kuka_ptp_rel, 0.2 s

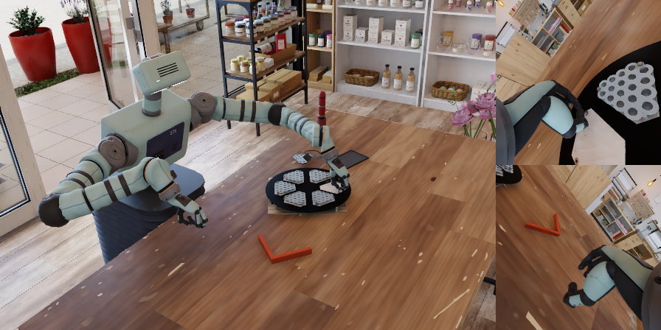R joints 56 85 -23 130 97 -91 77, 504 -259 147, 0 0 -100, 98 18 0, 18, tips 14 18 91, 14 60 92, 5 36 62. L joints 71 62 -46 80 83 -71 44, 690 294 39, -2 0 -100, -99 16 2, 0, tips 14 -32 90, 16 -46 91, 6 -37 54. Torso joints 124. Base. Camera 1402 -1101 1007, -55 68 -48, 80 59 -7

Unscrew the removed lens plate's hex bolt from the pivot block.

R: GRIP(18.2)
L: PTP_REL {A1 1.32, A2 -0.50, A3 -2.02, A4 2.30, A5 -5.49, A6 -5.99, A7 18.37}
